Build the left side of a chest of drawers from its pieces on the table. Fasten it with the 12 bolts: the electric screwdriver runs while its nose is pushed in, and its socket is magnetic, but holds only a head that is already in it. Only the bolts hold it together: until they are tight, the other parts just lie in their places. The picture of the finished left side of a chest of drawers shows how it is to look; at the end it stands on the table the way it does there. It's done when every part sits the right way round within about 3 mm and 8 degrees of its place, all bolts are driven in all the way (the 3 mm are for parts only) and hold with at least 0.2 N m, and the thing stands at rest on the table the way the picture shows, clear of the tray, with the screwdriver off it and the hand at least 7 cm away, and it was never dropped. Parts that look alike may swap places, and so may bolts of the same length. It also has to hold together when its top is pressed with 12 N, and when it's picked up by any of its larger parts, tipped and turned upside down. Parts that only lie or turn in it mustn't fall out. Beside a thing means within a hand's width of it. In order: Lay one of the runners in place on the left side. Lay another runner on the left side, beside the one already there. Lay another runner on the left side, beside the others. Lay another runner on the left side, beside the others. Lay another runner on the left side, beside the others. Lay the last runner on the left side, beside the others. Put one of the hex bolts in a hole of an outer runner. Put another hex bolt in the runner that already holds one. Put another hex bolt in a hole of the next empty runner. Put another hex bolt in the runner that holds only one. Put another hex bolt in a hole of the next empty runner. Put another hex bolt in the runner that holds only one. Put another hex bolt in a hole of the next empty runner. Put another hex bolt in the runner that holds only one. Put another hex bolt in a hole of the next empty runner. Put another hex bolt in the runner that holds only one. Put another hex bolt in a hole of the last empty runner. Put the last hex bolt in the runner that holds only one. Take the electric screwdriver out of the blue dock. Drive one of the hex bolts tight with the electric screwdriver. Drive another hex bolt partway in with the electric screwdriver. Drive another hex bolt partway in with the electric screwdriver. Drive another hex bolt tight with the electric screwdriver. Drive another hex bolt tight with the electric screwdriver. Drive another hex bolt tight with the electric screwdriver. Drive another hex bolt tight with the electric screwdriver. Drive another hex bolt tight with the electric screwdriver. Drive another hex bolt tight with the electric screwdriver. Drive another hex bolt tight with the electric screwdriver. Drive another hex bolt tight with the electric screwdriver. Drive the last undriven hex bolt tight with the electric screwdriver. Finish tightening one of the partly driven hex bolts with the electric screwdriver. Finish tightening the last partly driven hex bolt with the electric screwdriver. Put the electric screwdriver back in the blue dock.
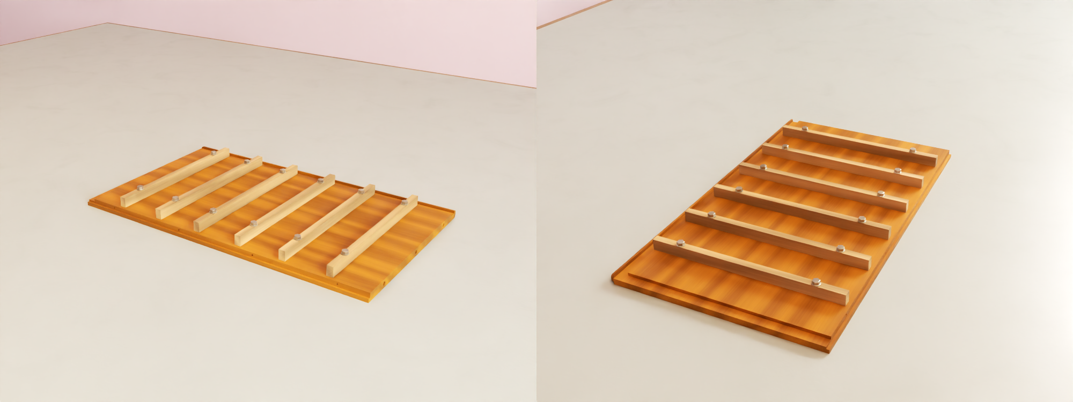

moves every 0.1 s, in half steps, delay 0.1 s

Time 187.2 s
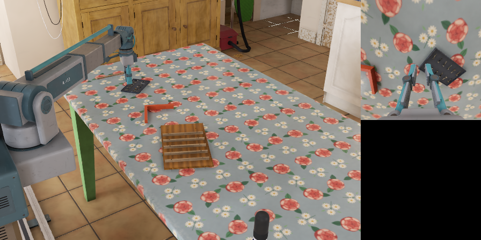C530 R430710717501600499467501595020e423651692

R422500614500492500500
R421504616500492500500
R422504614500492500500
R423506612502490501500
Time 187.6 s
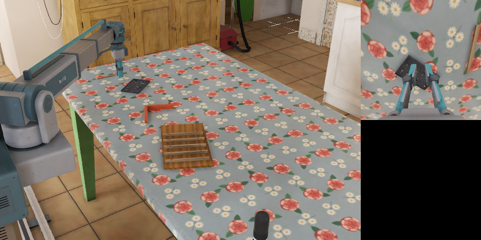C530 R417709736501600499463501593020e412651711

R428504606502492501500
R433502599502492501500
R442500589500494500500
R450500578500494500500
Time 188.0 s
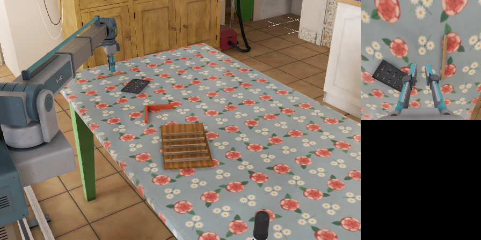C530 R405710754501600500459501591020e402652728

R461498563
R470498550502496501500
R480498532
hold
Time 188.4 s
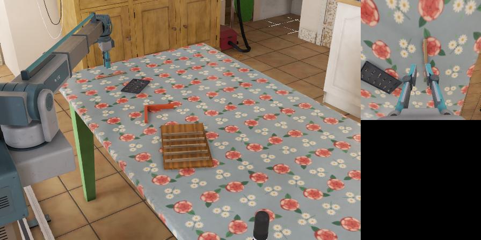C530 R398710765501600500456501590020e396652740

hold
R499500502
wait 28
R502502501
R507508505500498500500
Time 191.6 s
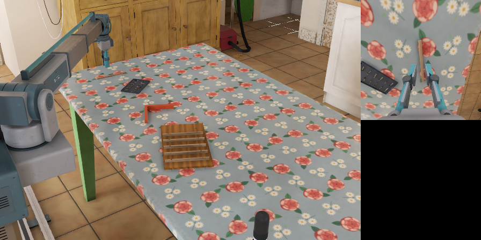C530 R396710767501600500456500590020e395652742

R515518510
R522530513500496500500
R526540516500496500500
R522548513
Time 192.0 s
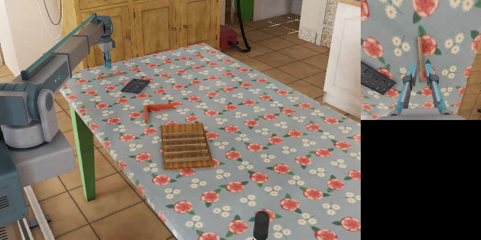C530 R399713769501600500454500589020e396654743

R516550512500496500500
R510548507500498500500
R505544503
R502534501
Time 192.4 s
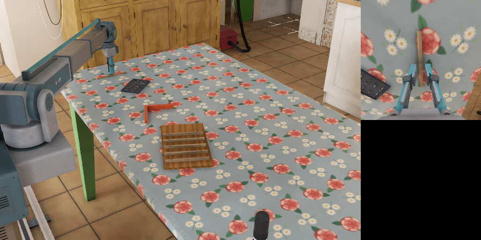C530 R402721771501600500453500588020e399661745

R500526500
hold
hold
hold
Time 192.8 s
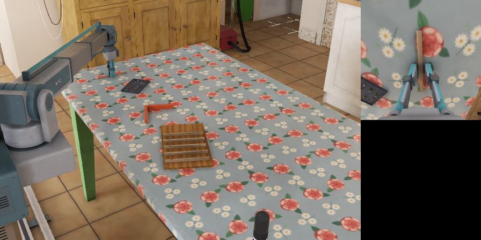C530 R402725771501600500453500588020e399665745

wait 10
R500502500500500500487
hold
hold
hold
hold
hold
hold
hold
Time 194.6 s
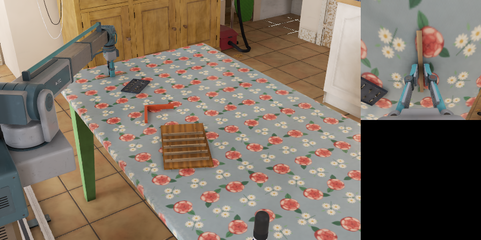C530 R402725771501600500453500588009e399666745

R500500500
R500500500500500500497
R500500500500500500497
hold
